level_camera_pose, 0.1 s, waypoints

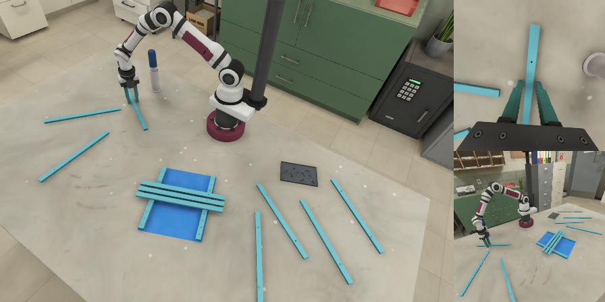R -362 890 1052, 0 100 0, 89 0 45, 27. Camera 902, 7 75 65, 100 -9 0
R409723513500600500589500545027

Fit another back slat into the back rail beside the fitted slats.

R409722513500600499589501545000
